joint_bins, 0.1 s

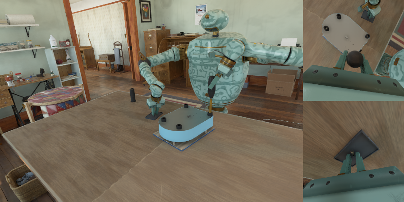R joints 91 39 -105 98 112 -107 -147, 468 -254 18, -14 -28 -95, 89 -46 0, 15. L joints 100 53 -76 124 122 -86 24, 448 120 258, 15 -47 -87, -95 -31 0, 37. Torso joints 255. Base. Camera 1301 439 535, -71 -61 -37, -63 78 -8

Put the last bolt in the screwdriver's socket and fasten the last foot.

128 128 128 128 128 128 128 0 128 128 128 128 128 128 128 63 128 128 128 128
